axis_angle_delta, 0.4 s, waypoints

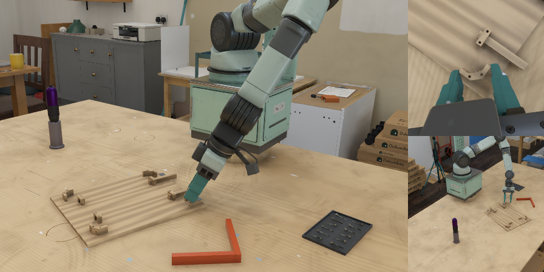R 379 98 43, 20 -42 -88, -90 -43 0, 40. Camera 1094 614 485, -78 -53 -33, -57 82 2

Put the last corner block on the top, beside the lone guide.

position: 0.0 0.0 -1.3; gripper: 3.3
